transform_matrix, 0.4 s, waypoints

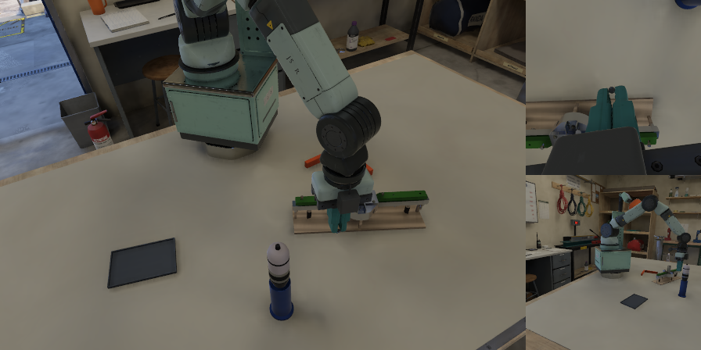R 355 384 134, 1 0 -100, 46 -89 0, 6. Camera 799 422 670, -68 -28 -68, -32 94 -7
matrix: 0.886 0.464 0.006 0.355 0.464 -0.886 0.003 0.384 0.007 0.001 -1.000 0.134; gripper: 0.006

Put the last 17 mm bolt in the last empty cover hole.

matrix: 0.918 0.372 0.137 0.238 0.368 -0.928 0.055 0.491 0.148 0.000 -0.989 0.126; gripper: 0.000
